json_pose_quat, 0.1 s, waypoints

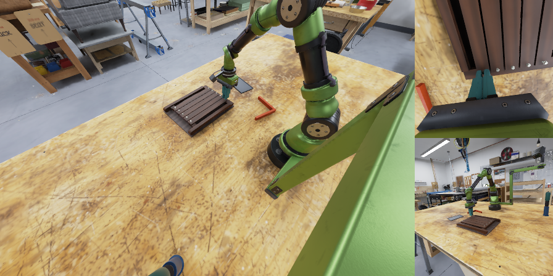R 411 -50 52, -2 -1 -100, 100 0 -2, 5. Camera 32 450 536, 41 -40 -82, -69 -72 0
{"arm": {"position": [0.411, -0.050, 0.052], "rotation": [0.003, -0.707, -0.707, 0.008], "gripper": 0.005}}

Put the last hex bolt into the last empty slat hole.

{"arm": {"position": [0.412, -0.050, 0.050], "rotation": [0.002, -0.707, -0.707, 0.009], "gripper": 0.000}}
